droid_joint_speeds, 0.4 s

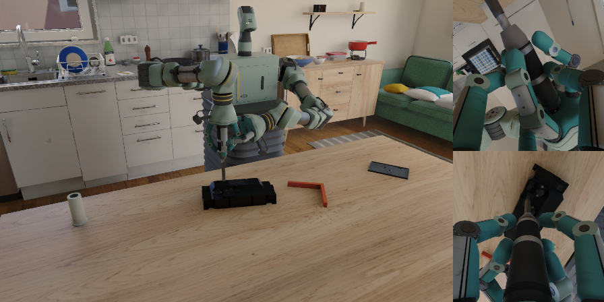R joints 109 51 -98 90 -119 119 18, 520 -333 215, 0 0 -100, -94 33 0, 33, tips 0 -27 146, 23 11 146, -20 10 144. L joints 69 -6 -67 75 -97 32 54, 512 -331 247, 8 -99 -14, 100 8 -1, 23, tips 0 29 146, 10 -10 142, -11 -10 143. Torso joints 276. Base. Camera 1375 -708 625, -83 38 -41, 42 91 -1

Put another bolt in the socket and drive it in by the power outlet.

[0.00, 0.00, 0.00, 0.00, 0.00, 0.00, 0.00, 0.71, 0.000, -0.005, 0.000, 0.003, 0.003, 0.000, -0.009, 0.007, 0.002, 0.00, 0.00, 0.00, 0.00, 0.00, 0.00, 0.00, 0.94, 0.000, 0.000, 0.000, 0.000, 0.000, 0.000, 0.000, 0.000, 0.000, 0.000, 0.000, 0.000, 0.000]
